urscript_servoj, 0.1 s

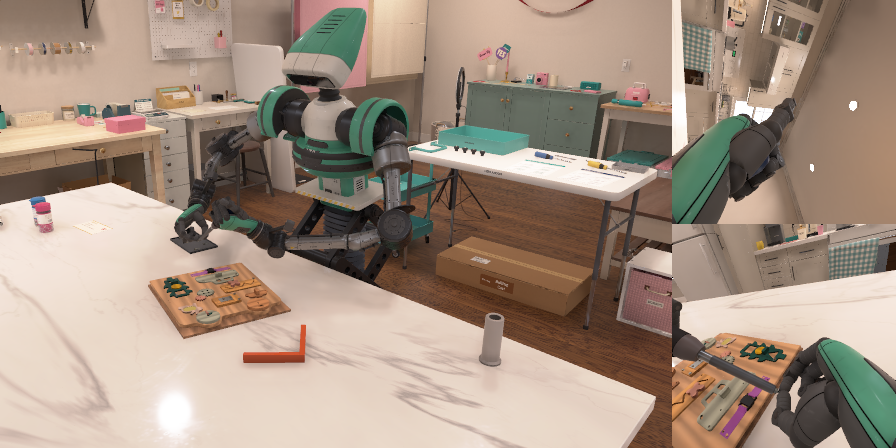R joints 25 61 -44 118 33 -22 82, 490 -102 79, 13 76 -64, 99 -10 9, 0, tips 18 39 106, 19 51 108, 6 45 65, -10 42 58, -22 41 53. L joints 32 33 -60 100 61 49 102, 493 17 261, 9 -56 82, -100 -7 6, 0, tips 65 -95 79, 22 -37 73, 5 -36 73, -12 -29 66, -28 -39 71. Torso joints 229. Base. Camera 1405 1267 713, -70 -63 -34, -68 74 2
servoj([0.4357, 1.0568, -0.7762, 2.0628, 0.5797, -0.3921, 1.4259]) # right
rq_move(255) # right
set_thumb([0.018, 0.039, 0.106]) # right
set_index([0.019, 0.051, 0.108]) # right
set_middle([0.006, 0.045, 0.065]) # right
set_ring([-0.010, 0.042, 0.058]) # right
set_little([-0.022, 0.041, 0.053]) # right
servoj([0.5547, 0.5800, -1.0470, 1.7462, 1.0642, 0.8549, 1.7863]) # left
rq_move(255) # left
set_thumb([0.065, -0.095, 0.079]) # left
set_index([0.022, -0.037, 0.073]) # left
set_middle([0.005, -0.036, 0.073]) # left
set_ring([-0.012, -0.029, 0.066]) # left
set_little([-0.028, -0.039, 0.071]) # left
set_torso([0.229])
set_base([0.000, 0.000, 0.0000])

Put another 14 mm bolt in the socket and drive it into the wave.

servoj([0.4355, 1.0548, -0.7748, 2.0642, 0.5773, -0.3952, 1.4271]) # right
set_thumb([0.018, 0.043, 0.104]) # right
set_index([0.020, 0.049, 0.106]) # right
set_ring([-0.010, 0.041, 0.058]) # right
set_little([-0.021, 0.041, 0.053]) # right
servoj([0.5544, 0.5795, -1.0461, 1.7479, 1.0655, 0.8540, 1.7850]) # left
set_thumb([0.064, -0.095, 0.080]) # left
set_index([0.022, -0.038, 0.068]) # left
set_middle([0.005, -0.038, 0.067]) # left
set_ring([-0.012, -0.032, 0.060]) # left
set_little([-0.028, -0.040, 0.069]) # left
